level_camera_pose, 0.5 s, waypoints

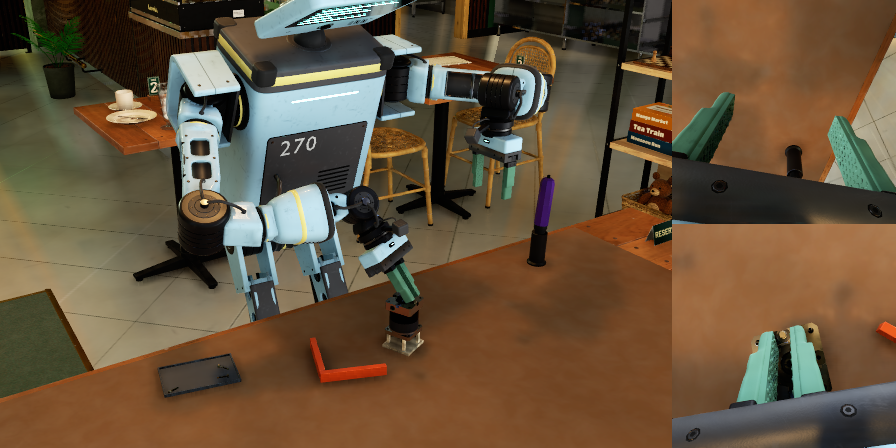R 145 744 1333, 51 81 -30, -57 5 -82, 12. L 330 582 1510, 0 100 0, -52 0 85, 80. Camera 870, 0 40 91, 100 1 0
R536686583551581470443505418012 L583646627500600500448500585080

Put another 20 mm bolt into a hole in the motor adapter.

R532682582545584470445499417012
